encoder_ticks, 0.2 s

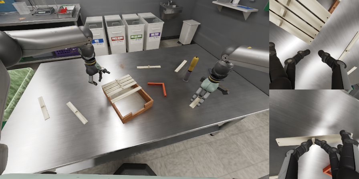R joints 108 51 -127 80 -69 14 -13, 575 -434 83, 1 -1 -100, -66 75 -1, 2, tips 0 -13 144, 23 78 145, 0 8 146, -23 77 145. L joints 106 28 -120 69 -75 21 105, 644 262 134, -1 1 -100, -91 42 1, 22, tips 0 20 145, 23 -102 129, 0 -19 146, -23 -102 130. Torso joints 672. Base. Camera 134 1 637, 66 1 -75, 2 -100 0
3276,2628,600,2962,1266,2210,1900,2,0,-13,144,23,78,145,0,8,146,-23,77,145,3256,2361,685,2833,1195,2288,3248,22,0,20,145,23,-102,129,0,-19,146,-23,-102,130,672,0,0,2048

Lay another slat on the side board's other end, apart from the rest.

3301,2610,595,3048,1273,2205,1768,0,0,-1,139,23,78,145,0,-9,137,-23,78,145,3254,2361,685,2834,1197,2287,3248,21,0,20,145,23,-102,129,0,-19,146,-23,-102,130,674,0,0,2048
